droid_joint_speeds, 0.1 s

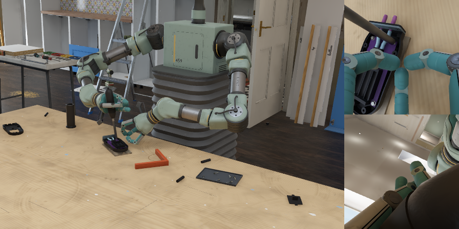R joints 53 51 -81 101 -6 37 -35, 476 -55 188, 18 98 4, -97 18 14, 26, tips 0 25 136, 14 14 156, -16 9 155. L joints 45 28 -75 111 -144 53 -102, 426 -81 41, 20 -75 -63, -96 -27 1, 7, tips 0 12 133, 10 -6 132, -10 -6 132. Torso joints 352. Base. Camera 1780 1125 689, -78 -56 -29, -59 81 3

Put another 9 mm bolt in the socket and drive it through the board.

[-0.03, 0.03, 0.00, 0.18, -0.13, -0.20, -0.11, 0.82, 0.000, 0.000, 0.000, 0.000, 0.000, 0.000, 0.000, 0.000, 0.000, 0.00, 0.00, 0.00, 0.00, 0.00, 0.00, 0.00, 0.94, 0.000, 0.000, 0.000, 0.000, 0.000, 0.000, 0.000, 0.000, 0.000, 0.000, 0.000, 0.000, 0.00]
